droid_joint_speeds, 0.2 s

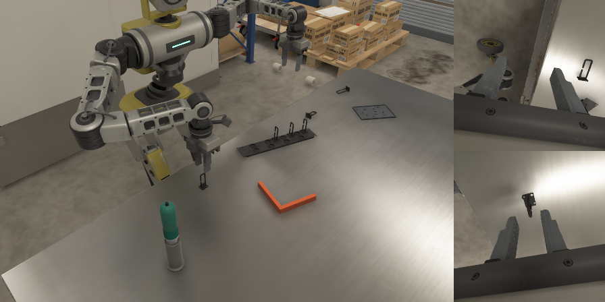R joints 72 46 -78 115 -102 94 -22, 392 -163 854, 0 0 -100, 100 -2 0, 31. L joints 95 117 -91 125 -90 94 97, 219 477 911, 0 -1 -100, 100 -1 0, 60. Torso joints 356. Base. Camera 1066 -709 1590, -56 54 -62, 69 72 0

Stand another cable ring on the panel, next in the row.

[-0.10, 0.01, -0.06, -0.02, -0.12, -0.11, -0.06, 0.84, 0.00, 0.00, 0.00, 0.00, 0.00, 0.00, 0.00, 0.45, 0.000, 0.000, 0.000, 0.00]
